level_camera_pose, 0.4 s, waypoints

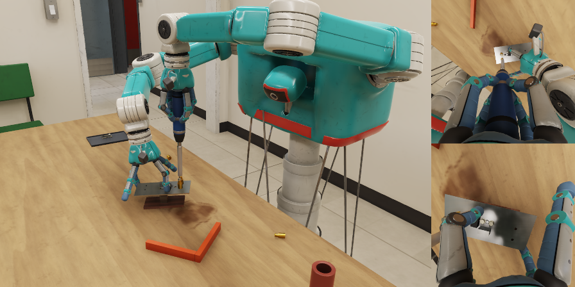R -166 504 912, 19 97 -12, -81 23 54, 86, tips 0 -50 123, 96 0 109, 0 50 124, -96 0 109. L -91 310 920, -1 100 0, -80 0 -61, 19, tips 0 15 121, 18 0 122, 0 -18 122, -16 0 122. Base. Camera 1315, 0 38 92, 100 -1 0
R459626478519597488419523554086t500500500i500500500m500500500r500500500 L477578480499600500420500439019t500500500i500500500m500500500r500500500 B500500500

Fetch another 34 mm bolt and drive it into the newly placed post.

R459626478519597488419523554060t500512499i493500506m500486498r507500506 L477577480499600500420499439004t500473480i462500467m500538467r538500465
